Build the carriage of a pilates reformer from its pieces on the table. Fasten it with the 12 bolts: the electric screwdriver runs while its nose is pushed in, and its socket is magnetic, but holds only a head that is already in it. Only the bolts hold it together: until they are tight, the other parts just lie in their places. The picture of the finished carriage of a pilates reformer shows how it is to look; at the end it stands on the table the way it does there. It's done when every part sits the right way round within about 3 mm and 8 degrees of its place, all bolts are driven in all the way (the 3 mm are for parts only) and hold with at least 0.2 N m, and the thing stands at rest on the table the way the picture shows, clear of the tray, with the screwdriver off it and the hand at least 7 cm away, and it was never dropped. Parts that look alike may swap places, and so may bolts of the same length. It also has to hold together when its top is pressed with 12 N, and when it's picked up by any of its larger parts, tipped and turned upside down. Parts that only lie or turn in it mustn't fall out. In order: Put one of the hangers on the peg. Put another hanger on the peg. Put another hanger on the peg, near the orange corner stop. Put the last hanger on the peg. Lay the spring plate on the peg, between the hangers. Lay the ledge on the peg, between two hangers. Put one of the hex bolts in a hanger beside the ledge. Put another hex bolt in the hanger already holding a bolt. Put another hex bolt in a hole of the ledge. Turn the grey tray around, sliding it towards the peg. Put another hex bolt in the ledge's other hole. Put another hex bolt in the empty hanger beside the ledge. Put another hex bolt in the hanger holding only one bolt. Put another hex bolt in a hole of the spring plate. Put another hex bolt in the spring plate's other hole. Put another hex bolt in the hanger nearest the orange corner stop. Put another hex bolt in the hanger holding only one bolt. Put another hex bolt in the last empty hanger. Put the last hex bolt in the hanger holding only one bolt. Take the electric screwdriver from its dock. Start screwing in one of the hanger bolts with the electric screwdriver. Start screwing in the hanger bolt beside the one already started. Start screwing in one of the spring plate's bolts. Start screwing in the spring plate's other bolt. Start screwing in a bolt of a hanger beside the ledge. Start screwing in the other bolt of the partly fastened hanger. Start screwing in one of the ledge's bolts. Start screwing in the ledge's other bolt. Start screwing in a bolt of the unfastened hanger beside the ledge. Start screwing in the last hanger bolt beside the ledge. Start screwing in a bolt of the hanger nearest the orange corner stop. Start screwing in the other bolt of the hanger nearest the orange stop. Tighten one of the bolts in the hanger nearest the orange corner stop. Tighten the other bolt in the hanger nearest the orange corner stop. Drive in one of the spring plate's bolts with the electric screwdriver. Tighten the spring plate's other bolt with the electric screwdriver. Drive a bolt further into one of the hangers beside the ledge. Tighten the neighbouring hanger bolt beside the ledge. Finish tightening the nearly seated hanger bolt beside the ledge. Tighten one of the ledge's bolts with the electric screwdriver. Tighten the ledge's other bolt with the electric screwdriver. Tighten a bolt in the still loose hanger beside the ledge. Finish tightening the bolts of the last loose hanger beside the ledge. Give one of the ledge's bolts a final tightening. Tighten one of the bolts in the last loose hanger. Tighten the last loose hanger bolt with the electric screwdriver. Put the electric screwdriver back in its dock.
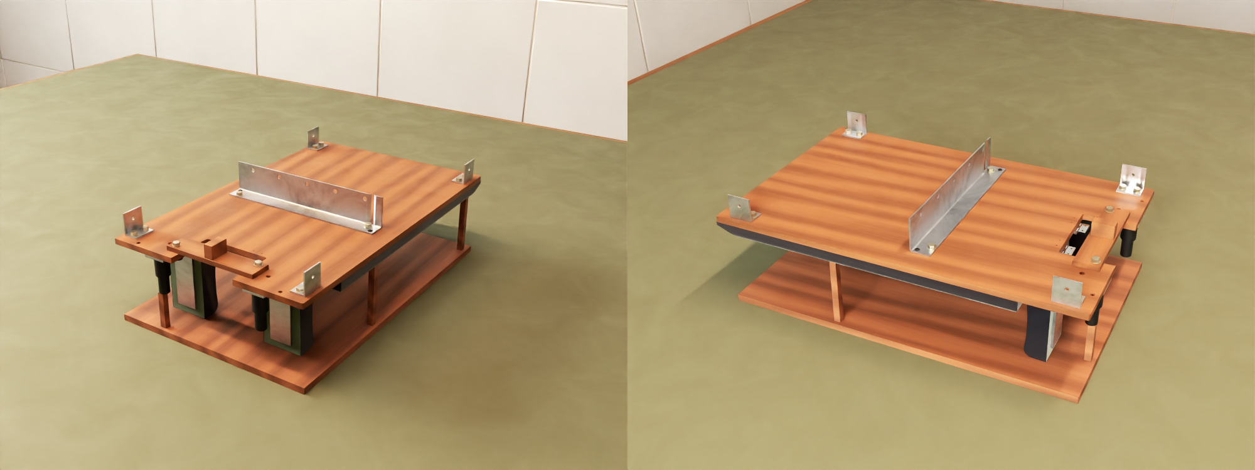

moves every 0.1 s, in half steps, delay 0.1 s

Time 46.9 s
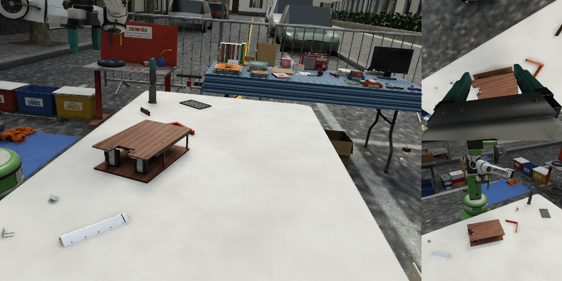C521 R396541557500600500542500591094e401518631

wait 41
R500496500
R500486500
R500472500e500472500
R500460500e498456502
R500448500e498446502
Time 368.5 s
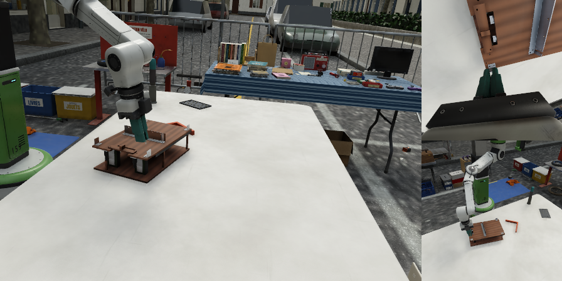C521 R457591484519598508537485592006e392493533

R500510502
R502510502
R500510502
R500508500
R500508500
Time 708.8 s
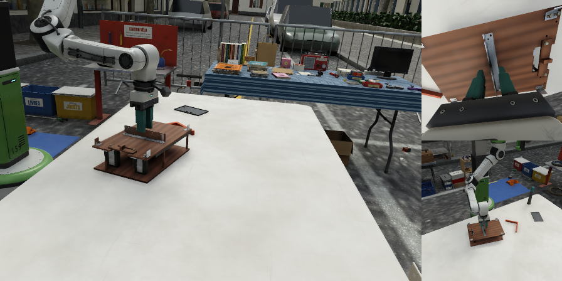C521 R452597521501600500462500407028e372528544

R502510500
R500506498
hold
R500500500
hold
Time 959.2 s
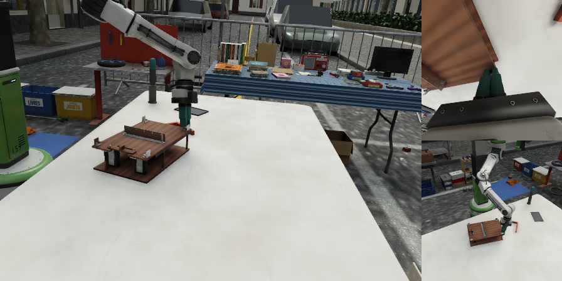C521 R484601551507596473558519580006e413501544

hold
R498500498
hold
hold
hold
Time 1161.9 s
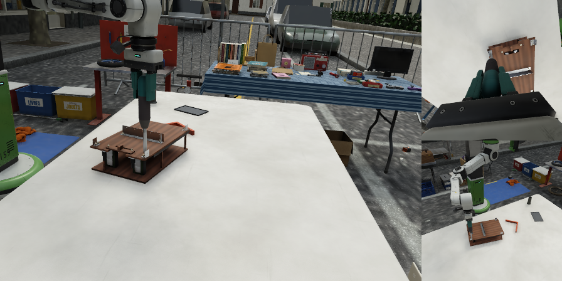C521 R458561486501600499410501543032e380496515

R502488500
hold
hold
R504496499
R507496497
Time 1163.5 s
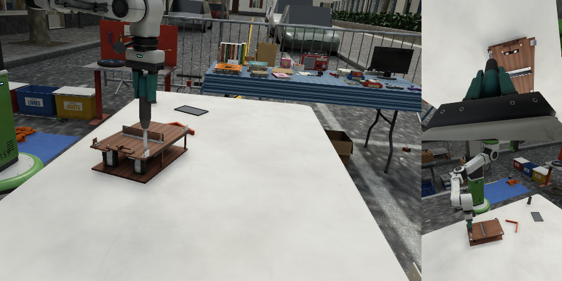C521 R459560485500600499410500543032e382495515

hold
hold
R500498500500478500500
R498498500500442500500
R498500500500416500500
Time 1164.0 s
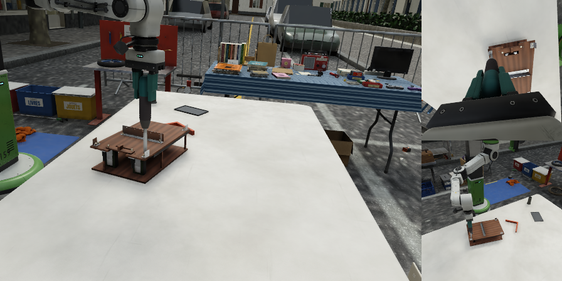C521 R459560485500600499407500537032e382495515

R498500500500408500500
R500500498500450500500
R502500498502524500500
R502500500500574500500
R502498502500590500500
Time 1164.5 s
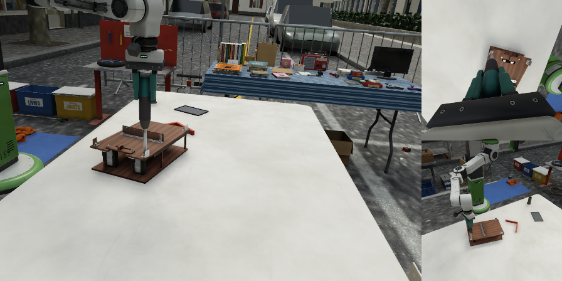C521 R459560485500600500400500494032e382494515

R502498502500572500500e498512502
R500494502500536500500
R499494504500530500500
R498494502500558498500
R498498500500562500500
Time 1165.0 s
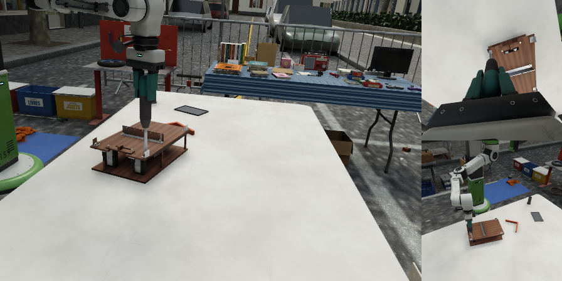C521 R459560486500600500415500553032e382496515

R498502498500534500500
R500502498500488500500
R500500498500442500500
R502498500500436500500
R502496502500466500500
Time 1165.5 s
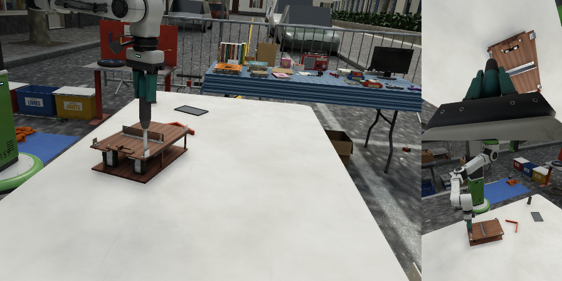C521 R459560485500600500413500550032e382496515

R502494502500512500500
R500494500500556500500
R498496500500562500500
R498500500500534500500
R498502500500488500500
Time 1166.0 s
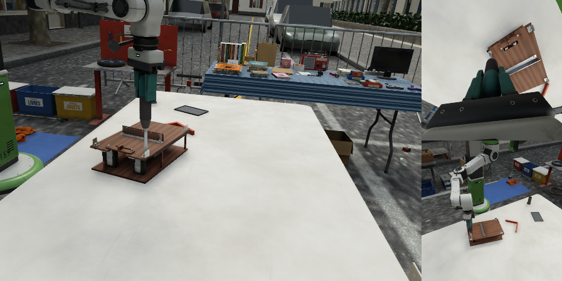C521 R459560485500600500428500570032e382496515

R500500500500444500500
R500500500500438500500
R500500502500466500500
hold
hold
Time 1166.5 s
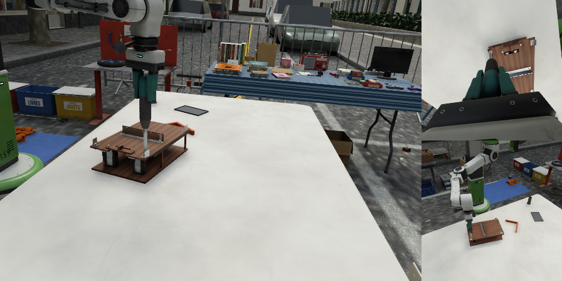C521 R459560485500600500410500543032e382495515

hold
hold
hold
R500500500500484500500
R500500498500450500500
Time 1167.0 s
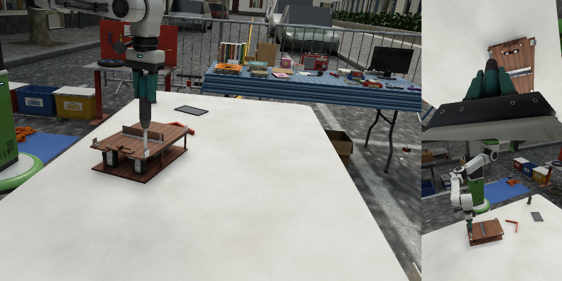C521 R459560485500600499409500541032e382495515

R502500498500420500500
R502500500500408500500
R504500503500436498500
R501500504500508498500
R498500502500568500500
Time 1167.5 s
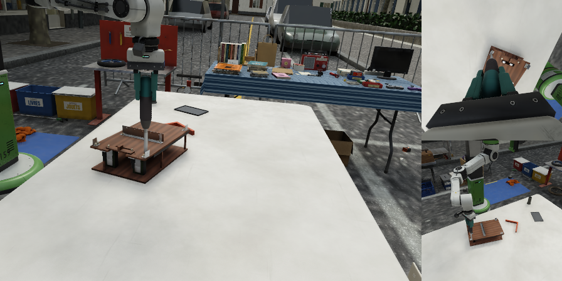C521 R459560485500600499401500485032e382494514

R496498501500590500500
R496498501502578500500
R498494500502542500500
R500494498500528502500
R500494498500552500500e504506503
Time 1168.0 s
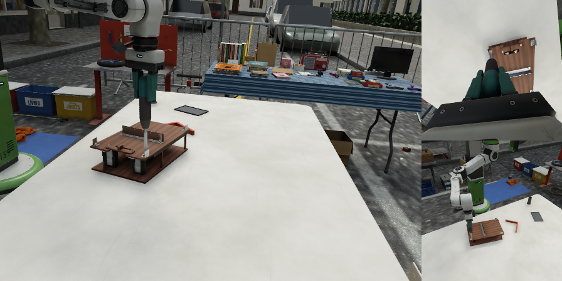C521 R459560485500600500410500543032e381495514

R500496500500564500500
R500500502500540500500
R502502502500498500500
R500500502500452500500
R498498502500434500500
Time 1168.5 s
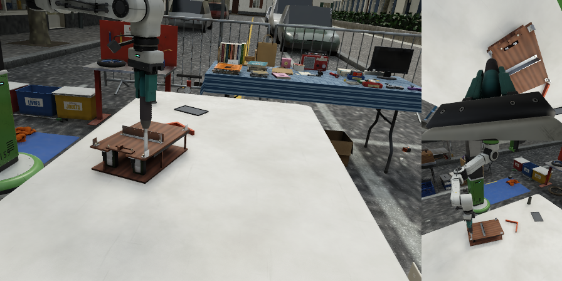C521 R459560485500600500426500568032e382496515

R498496502500458500500
R498494500500502500500
R500494500500548500500
R500496498500566500500
R500500498500542500500
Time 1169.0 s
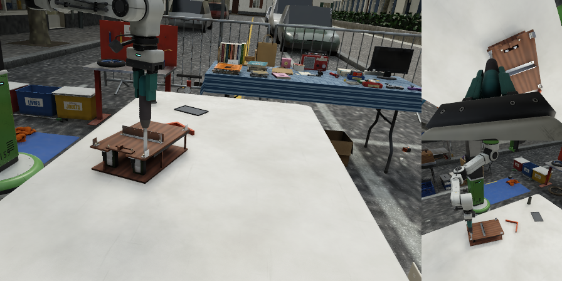C521 R459560485500600499417500556032e382495515

R500502500500498500500
R500500500500452500500
R500500500500434500500
R500500500500458500500
hold
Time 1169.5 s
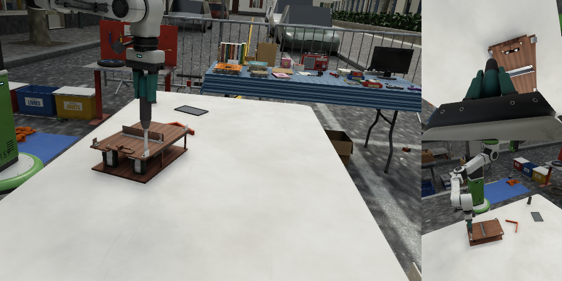C521 R459560485500600499410500544032e382495515

hold
hold
hold
hold
hold
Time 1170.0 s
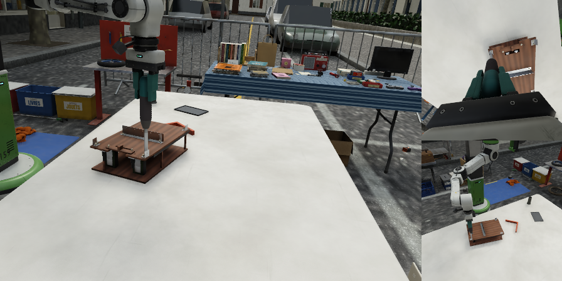C521 R459560485500600499409501542032e382495515

hold
hold
hold
hold
hold
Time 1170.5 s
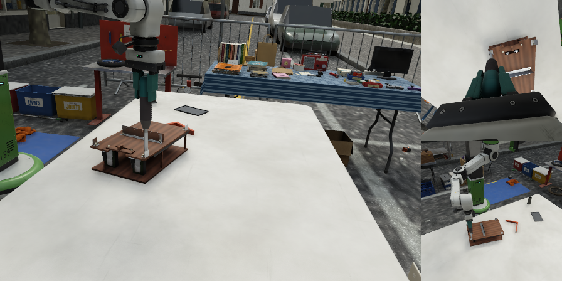C521 R459561485501600499409501542032e382495515

hold
hold
hold
hold
hold
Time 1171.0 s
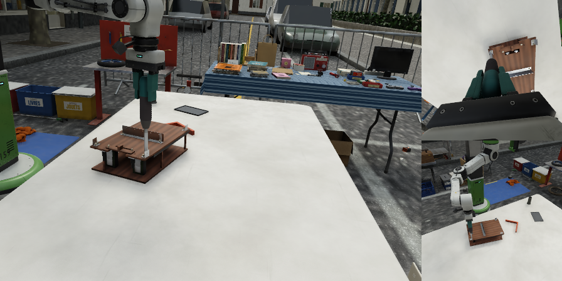C521 R459561485501600499409501542032e382495515

hold
hold
hold
hold
hold
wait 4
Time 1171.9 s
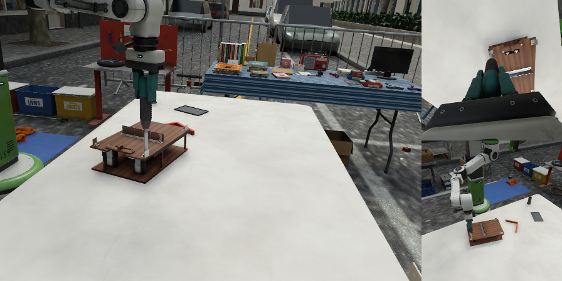C521 R459561485501600499409501542032e382495515

hold
R500496500
R500494500
R500488500
R498480502
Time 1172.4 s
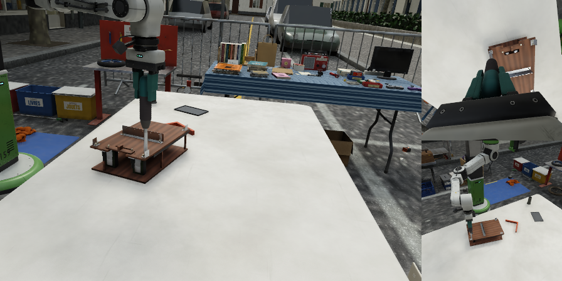C521 R459560485500600499409500543032e382495515

R498476502
R498478502
R501482504
R505488507
R507494509
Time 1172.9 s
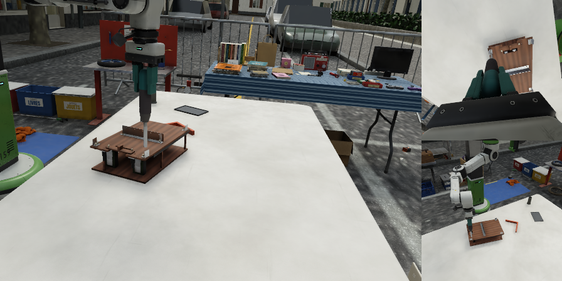C521 R459556486500600499409500543032e381493514

R505498509
R503498505
R502498502
hold
hold
hold
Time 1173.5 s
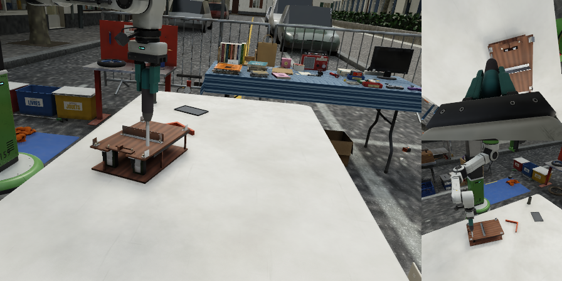C521 R460556487500600499409500542032e382493514

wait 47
R503498494501500506500
R508500489500500512500
R516506493500500514500
R519510497500500514500
R514514500498500510500
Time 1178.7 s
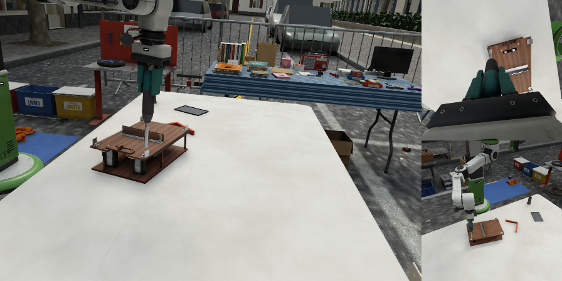C521 R461556486494600500410495542032e389491516

R508516501
R500512502
R500506502
R500502500
hold
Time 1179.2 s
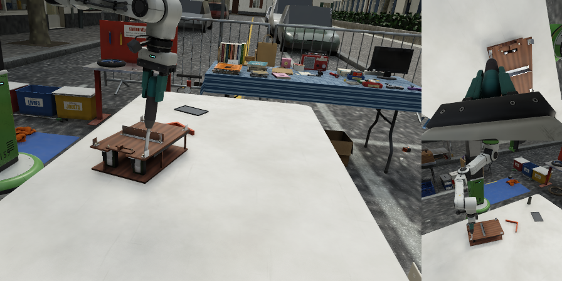C521 R463560486488599499410490543032e394492518

R500500500
hold
hold
hold
hold
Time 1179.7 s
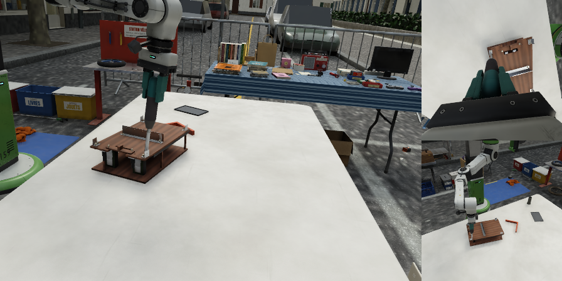C521 R464561486488599499410490543032e395492518

hold
hold
R496500499500500498500
R488498498501500494500
R482498499502500490500
